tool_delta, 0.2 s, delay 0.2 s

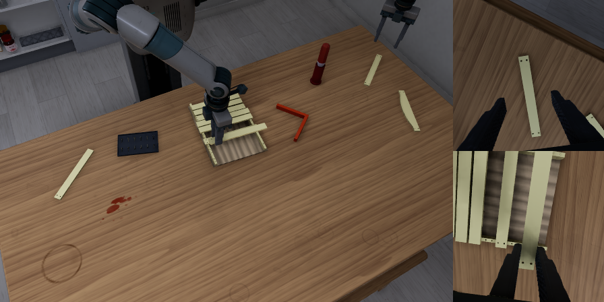R -14 1018 756, -2 100 -1, 36 0 -93, 23. L 680 1002 1250, 0 100 0, 88 0 -48, 72. Base. Camera 1133, 2 82 57, 100 -2 0

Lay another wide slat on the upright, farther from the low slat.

R499500522500501500496 B500500500
